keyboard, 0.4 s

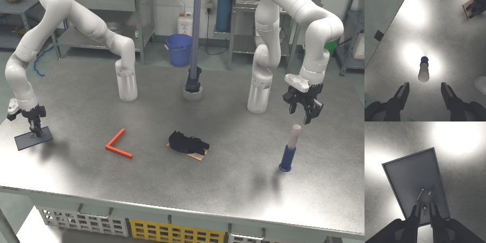R -637 947 1077, 0 100 0, -26 -1 97, 17. L 415 704 893, 0 100 0, -48 0 88, 62. Camera 978, 0 64 77, 100 0 0

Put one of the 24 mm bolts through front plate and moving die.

R> f3 w1 x9
